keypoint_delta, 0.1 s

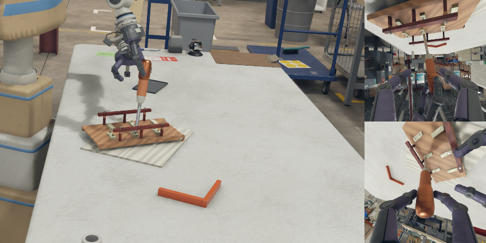R -68 525 1744, 40 85 -35, 13 32 94, 29, tips 0 -23 145, 0 22 145. L -103 565 1807, 21 31 -93, 97 0 22, 60, tips 0 39 146, 0 -38 147. Base. Camera 739, 3 36 93, 100 -9 0

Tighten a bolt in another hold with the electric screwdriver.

R499498492502508520498497492t500522491i500466484 L500500500504500502496500500t500500500i500500500 B500500500
